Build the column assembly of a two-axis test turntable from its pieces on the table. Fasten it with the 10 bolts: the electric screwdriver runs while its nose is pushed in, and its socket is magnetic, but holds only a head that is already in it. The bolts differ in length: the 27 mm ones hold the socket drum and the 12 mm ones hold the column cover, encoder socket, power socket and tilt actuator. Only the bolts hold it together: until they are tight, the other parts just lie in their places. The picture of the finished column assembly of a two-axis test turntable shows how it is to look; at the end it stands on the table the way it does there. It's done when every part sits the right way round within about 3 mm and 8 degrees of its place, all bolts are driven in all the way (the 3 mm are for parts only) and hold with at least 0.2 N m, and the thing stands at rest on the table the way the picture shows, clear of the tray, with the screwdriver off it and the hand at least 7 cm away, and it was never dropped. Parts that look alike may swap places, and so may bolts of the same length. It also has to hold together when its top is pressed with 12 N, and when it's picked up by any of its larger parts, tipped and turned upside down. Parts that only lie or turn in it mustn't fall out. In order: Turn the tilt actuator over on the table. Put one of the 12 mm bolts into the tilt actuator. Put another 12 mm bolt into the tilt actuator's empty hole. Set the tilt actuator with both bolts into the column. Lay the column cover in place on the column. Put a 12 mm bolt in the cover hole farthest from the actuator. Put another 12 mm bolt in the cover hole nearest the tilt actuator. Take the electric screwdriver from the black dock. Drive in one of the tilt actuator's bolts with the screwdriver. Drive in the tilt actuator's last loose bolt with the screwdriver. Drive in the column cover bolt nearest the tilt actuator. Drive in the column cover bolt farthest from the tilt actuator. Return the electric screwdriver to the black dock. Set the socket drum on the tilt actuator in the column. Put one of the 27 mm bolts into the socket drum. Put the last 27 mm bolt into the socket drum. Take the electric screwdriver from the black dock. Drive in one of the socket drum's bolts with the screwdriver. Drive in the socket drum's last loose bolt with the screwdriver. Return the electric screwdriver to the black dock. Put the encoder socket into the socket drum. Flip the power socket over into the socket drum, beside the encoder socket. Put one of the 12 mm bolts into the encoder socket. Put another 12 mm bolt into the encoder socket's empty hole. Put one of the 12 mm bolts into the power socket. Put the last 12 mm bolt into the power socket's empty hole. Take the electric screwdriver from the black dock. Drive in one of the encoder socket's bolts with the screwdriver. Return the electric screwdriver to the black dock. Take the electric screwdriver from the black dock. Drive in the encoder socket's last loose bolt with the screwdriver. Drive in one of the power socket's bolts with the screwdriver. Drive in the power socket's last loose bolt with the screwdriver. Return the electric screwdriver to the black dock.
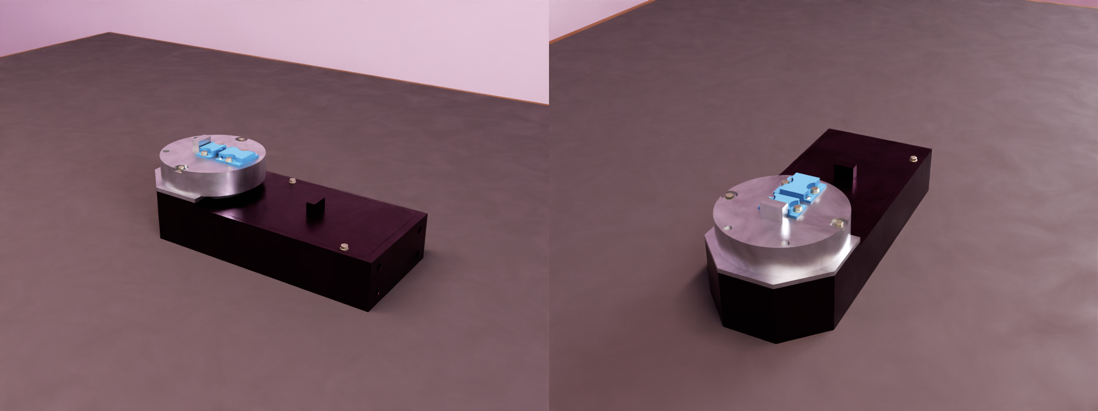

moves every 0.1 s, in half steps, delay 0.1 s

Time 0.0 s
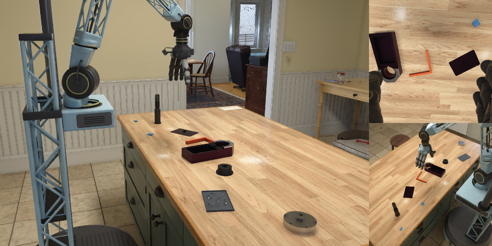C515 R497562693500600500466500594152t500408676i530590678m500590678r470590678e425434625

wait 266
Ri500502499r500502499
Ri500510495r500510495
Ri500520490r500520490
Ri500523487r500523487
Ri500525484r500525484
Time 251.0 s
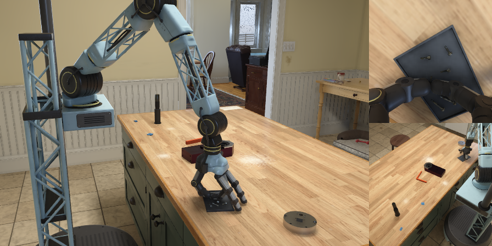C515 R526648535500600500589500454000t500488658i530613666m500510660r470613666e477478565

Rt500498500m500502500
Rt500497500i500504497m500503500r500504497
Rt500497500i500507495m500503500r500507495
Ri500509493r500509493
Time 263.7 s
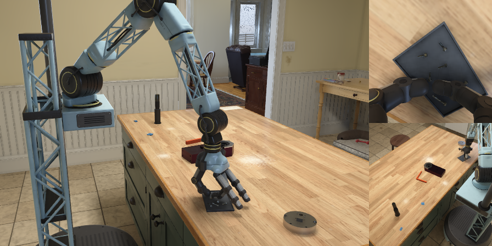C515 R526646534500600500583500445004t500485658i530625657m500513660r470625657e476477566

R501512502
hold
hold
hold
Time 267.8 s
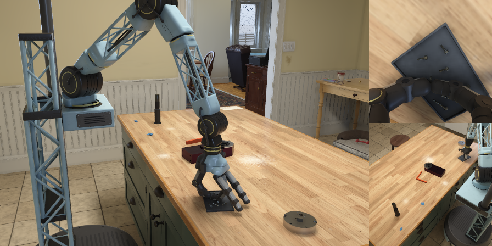C515 R526648535500600500583500445000t500488658i530623658m500510661r470623658e477479566

Rm500498499
Rt500501499i500494505r500494505
Ri500495504r500495504
hold
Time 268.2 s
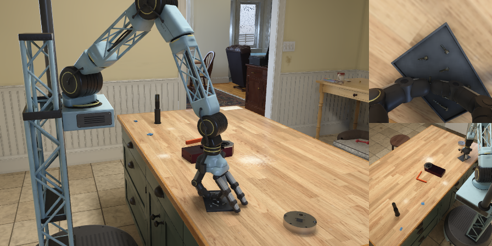C515 R526648535500600500583500445000t500487658i530617664m500510660r470617664e478479566

R500496500i500497502
R500494500
R498490501
R498490501
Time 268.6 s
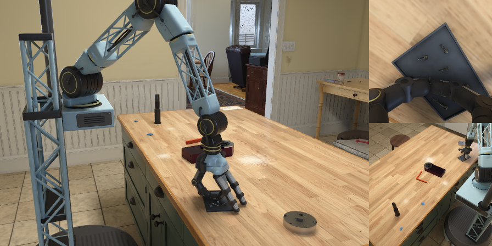C515 R526647535500600500583500445000t500487658i530613666m500510660r470614666e477478566

R500490500
R500492500
hold
hold
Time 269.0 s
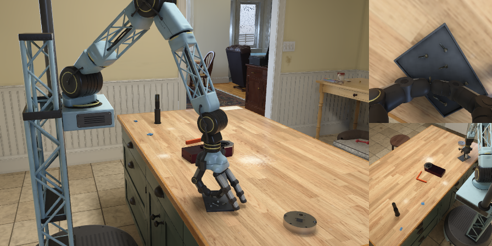C515 R526646535500600500583500445000t500487658i530613666m500510660r470614666e476477566

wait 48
R501496502500502500500
R500492504498502501500
R499486517496508505500
R495484534493516507500
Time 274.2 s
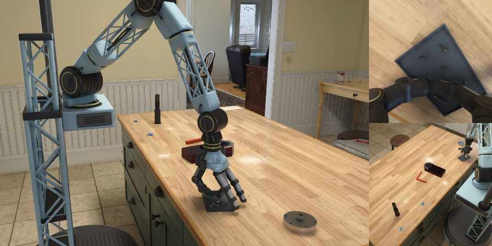C515 R526645535500600500583500444000t500487658i530613666m500510660r470614666e476476568

R491482555489524509500e522482581
R488480571485532514500e523482594
R487482581483536518500e527488596
R487488586484538519500e526496587
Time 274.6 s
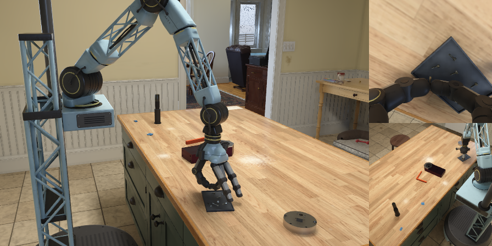C515 R524641545493600493572501431000t500487658i530613666m500510660r470614666e480473582

R487492586485538521500e528508584
R489494589486540523500
R491492592488542526500
R488492592488542526500
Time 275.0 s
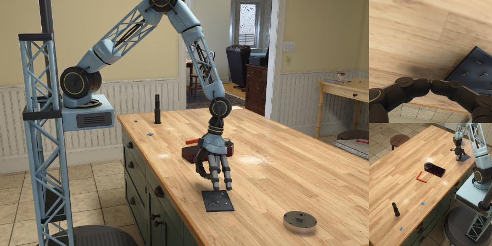C515 R521639563476596487550501413000t500487658i530613666m500510660r470614666e485473601

R485490587491540527500e527526559
R487488586493540528500
R487488586495540526500
R487492586497538525500e521528515
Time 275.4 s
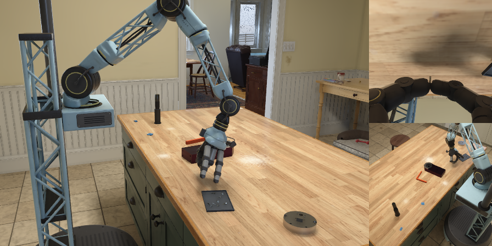C515 R518636582456589491521500402000t500487658i530613666m500510660r470614666e491478614

R486494584501538525500
R486494577504538526500
R489494577504538526500
R486492577506538525500
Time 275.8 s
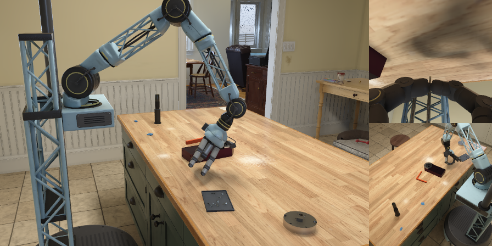C515 R515634599440580504494500400000t500487658i530613666m500510660r470614666e495483618

R484492573508538524500
R485492571509538523500
R485492571509536523500
R485490571511536521500
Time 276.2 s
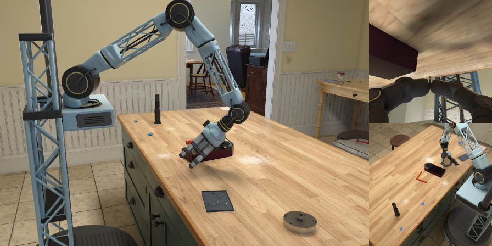C515 R511632615432569524467500406000t500487658i530613666m500510660r470614666e498488618

R486490569513536520500
R486492569513536518500e507514470
R487494567513534518500
R486496565515534517500
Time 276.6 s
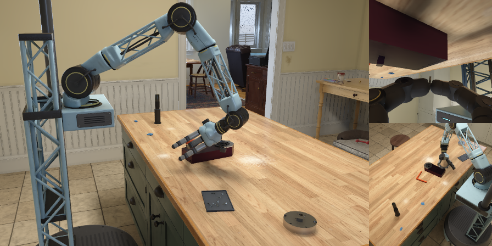C515 R508630631431557545445500417000t500487658i530613666m500510660r470614666e500491615

R488500557513530513500
R491502546512526512500t500502499
R494504532510518508500
R496508517505510504500
